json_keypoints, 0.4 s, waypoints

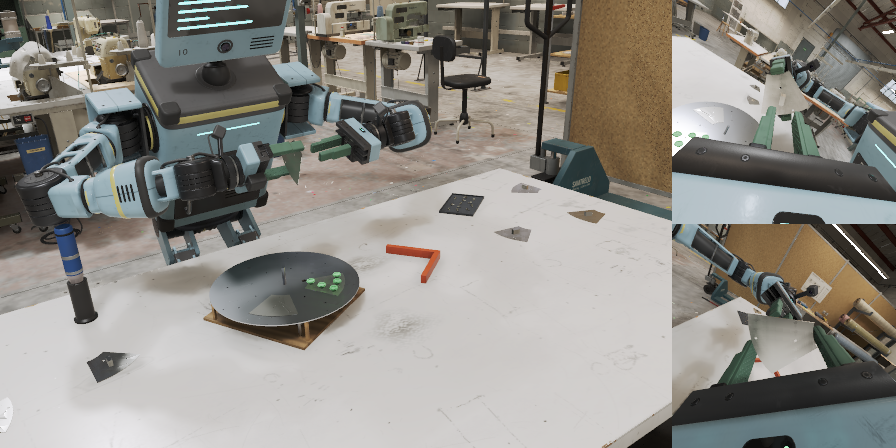R 531 -9 290, 0 100 -1, 68 1 73, 78. L 525 65 289, 0 -100 -5, -94 -2 34, 24. Base. Camera 1600 -548 645, -79 47 -39, 53 84 -6
{"right": {"points": [531.5, -128.6, 291.0, 497.8, -9.1, 253.7, 564.8, -8.1, 325.4]}, "left": {"points": [524.8, 184.5, 295.2, 504.4, 64.2, 296.2, 545.3, 65.1, 281.3]}, "base": [0.0, 0.0, 0.000]}

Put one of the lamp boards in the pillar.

{"right": {"points": [531.8, -122.9, 291.0, 501.9, -2.7, 260.7, 562.6, -3.1, 321.6]}, "left": {"points": [527.1, 181.0, 289.5, 507.7, 60.8, 296.8, 548.5, 61.2, 281.6]}}
